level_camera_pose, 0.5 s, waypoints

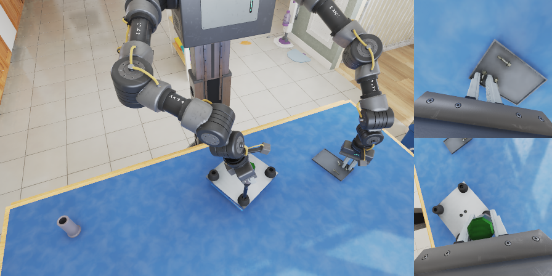R 125 698 445, 41 91 11, 27 0 -96, 32. L 582 911 622, 0 100 0, -86 0 51, 15. Base. Camera 929, -2 75 66, 100 2 0
R531675361541591511527500404032 L646728405500600500414500551015 B500500500

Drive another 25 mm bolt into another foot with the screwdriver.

R531676361541591511527500404000 L646728406500600500414500551001
